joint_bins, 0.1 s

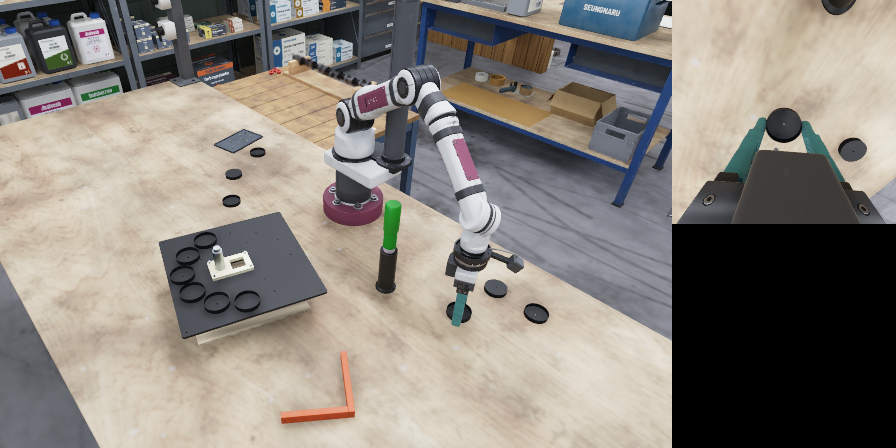R joints -73 51 80 -14 57 122, 138 464 53, -1 1 -100, -91 -42 1, 51. Camera 798 796 810, -54 -58 -61, -74 67 1

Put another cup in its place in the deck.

137 120 140 130 123 116 149
